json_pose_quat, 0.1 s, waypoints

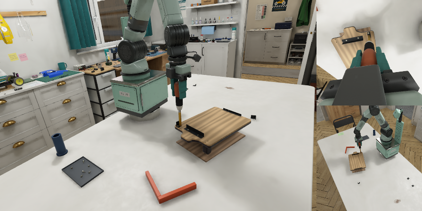R 336 -143 234, 0 1 -100, -95 31 0, 34. Camera 717 -763 517, -57 71 -41, 80 59 -8
{"arm": {"position": [0.336, -0.143, 0.234], "rotation": [0.002, -0.588, 0.809, 0.002], "gripper": 0.034}}

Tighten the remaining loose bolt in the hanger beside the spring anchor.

{"arm": {"position": [0.336, -0.143, 0.236], "rotation": [0.002, -0.594, 0.805, 0.000], "gripper": 0.000}}
